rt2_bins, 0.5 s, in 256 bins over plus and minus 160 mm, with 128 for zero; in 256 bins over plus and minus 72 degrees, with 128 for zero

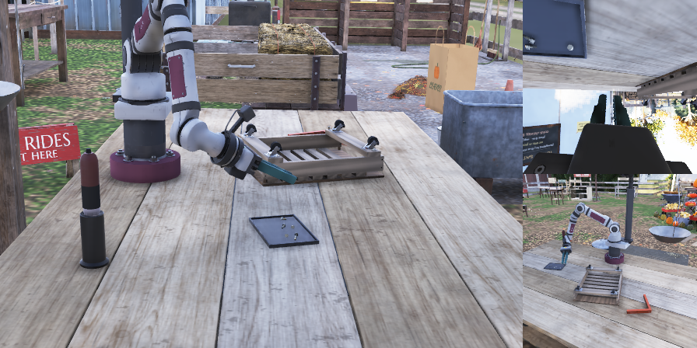R 336 -266 77, 79 41 -46, -41 91 11, 10. Camera 271 -1607 475, 1 96 -28, 100 0 2

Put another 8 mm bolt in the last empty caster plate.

0 105 81 101 121 120 111 222
